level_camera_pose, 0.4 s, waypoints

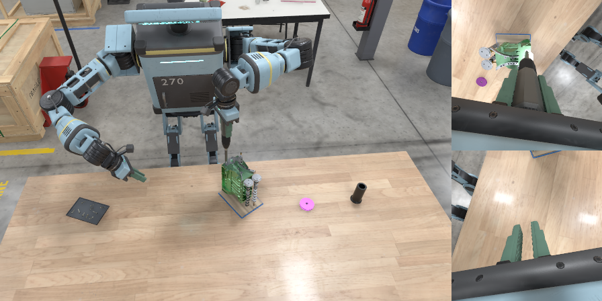R -331 1011 831, 58 80 14, 46 -19 -87, 16. L -3 823 892, 0 100 0, -43 0 91, 31. Base. Camera 1191, 0 72 69, 100 0 0
R417753458558580514546481413016 L499706473500600500457500591031 B500500500

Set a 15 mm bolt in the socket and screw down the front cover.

R386768449529595513577485438016 L499706473500600500457500591000
